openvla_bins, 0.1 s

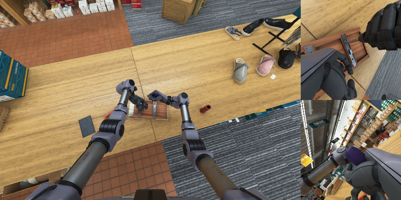R -21 -1 727, -89 39 -23, -44 -87 21, 0, tips 35 64 103, 21 39 66, 5 38 66, -11 33 62, -26 31 59. L -41 77 800, 44 89 -13, -45 9 -89, 3, tips 15 -34 108, 22 -60 109, 5 -43 74, -11 -40 66, -27 -38 60. Base. Head 0 69. Camera 1645, 0 -36 -93

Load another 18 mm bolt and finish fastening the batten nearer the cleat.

128 128 126 128 128 128 0 128 128 128 128 128 128 128 128 128 128 128 128 128 128 128 122 128 127 128 127 126 6 128 128 128 129 129 128 128 128 128 128 128 128 128 128 128 128 128 128 128 128
